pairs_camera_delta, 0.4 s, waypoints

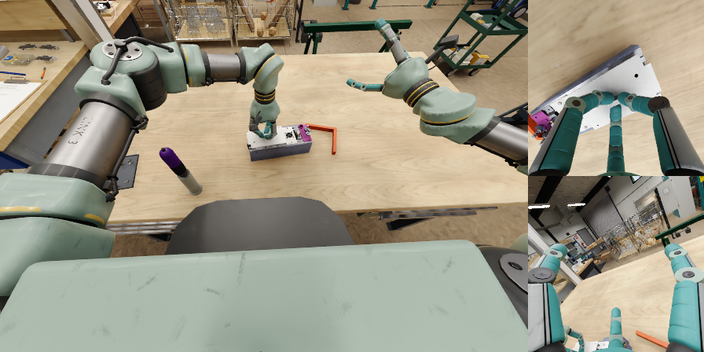R 305 -328 478, -35 -83 43, 42 26 87, 142, tips 0 -82 146, 71 41 146, -71 41 147. L 4 -152 640, 1 50 87, -99 15 -8, 7, tips 0 12 145, 10 -6 144, -10 -6 144. Base. Camera 572, 0 -49 -87

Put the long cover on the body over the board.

R: position x=+0 y=+0 z=+0 thumb thumb_x=+0 thumb_y=+0 thumb_z=+0 index index_x=+0 index_y=+0 index_z=+0 middle middle_x=+0 middle_y=+0 middle_z=+0 | L: position x=+0 y=+6 z=+10 rotation rx=-0.2 ry=+0.1 rz=+0.1 grip=-7 thumb thumb_x=-1 thumb_y=-2 thumb_z=-1 index index_x=-6 index_y=+1 index_z=-2 middle middle_x=+7 middle_y=+1 middle_z=-4 | base forward=+0 left=+0 turn_left=+0.0
